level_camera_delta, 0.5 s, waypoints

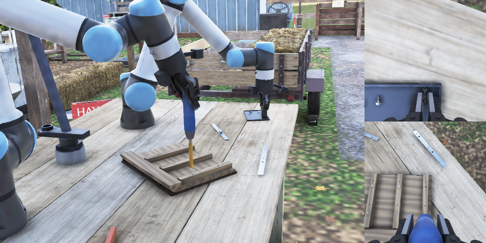R 7 271 1069, 35 91 23, 58 -1 -82, 32. L 329 493 1669, 0 100 0, -1 0 -100, 6. Camera 524, -1 30 96, 100 5 0

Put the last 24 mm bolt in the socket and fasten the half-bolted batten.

R500499500500500500490 L504503500500501500502
